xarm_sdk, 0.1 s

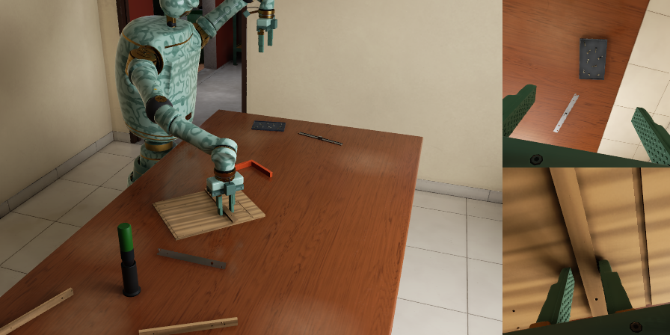R 557 -561 21, 1 0 -100, 69 72 0, 30. L 441 190 377, 0 0 -100, 0 100 0, 110. Base. Camera 1134 -1956 937, -30 84 -45, 94 33 1
right.set_servo_cartesian([556.6, -561.5, 20.5, 179.8, 0.5, 136.1])
right.set_gripper_position(232)
left.set_servo_cartesian([441.2, 190.1, 376.7, -180.0, 0.0, -179.9])
left.set_gripper_position(850)
base.move(0.0, 0.0, 0.0)

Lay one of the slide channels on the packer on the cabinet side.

right.set_servo_cartesian([556.6, -561.6, 27.7, 179.8, 0.5, 136.1])
left.set_servo_cartesian([441.3, 190.4, 376.6, -180.0, 0.0, -179.9])
